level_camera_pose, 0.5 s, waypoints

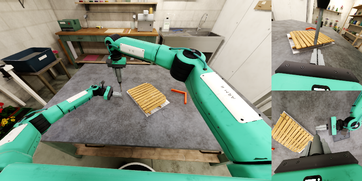R -116 356 523, 0 100 0, -100 0 5, 34. L -125 541 512, 98 19 -5, -5 0 -100, 2. Base. Camera 602, 0 69 72, 100 0 0
R471589381500600500400500505034 L469635378598519495495500400002 B500500500

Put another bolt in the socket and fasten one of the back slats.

R471589381500600500400499505025 L468632381598519495495500400000
